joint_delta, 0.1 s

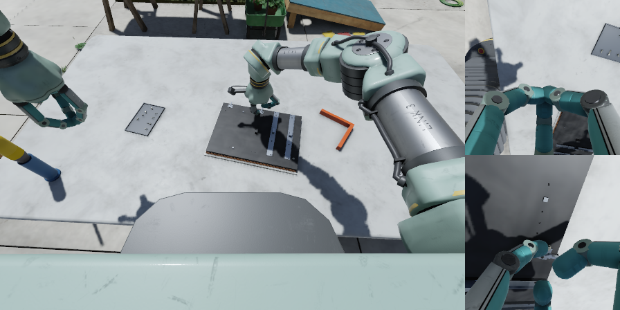R joints 88 8 -118 58 -108 74 -118, 638 -95 798, 14 -9 -99, 84 -51 17, 11, tips 0 -1 147, 17 10 108, -17 10 109. L joints 111 69 -97 121 -118 119 42, 386 346 1030, 0 0 -100, 87 49 0, 0, tips 0 6 143, 3 -1 141, -5 0 141. Torso joints 349. Base. Head 0 59. Camera 94 2 1368, 52 0 -86, 0 -100 0

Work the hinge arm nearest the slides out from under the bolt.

R501506499507499498502501t500499501i500500500m500500500 L500499500500500500500507t500488492i485508489m517506488 B500500500
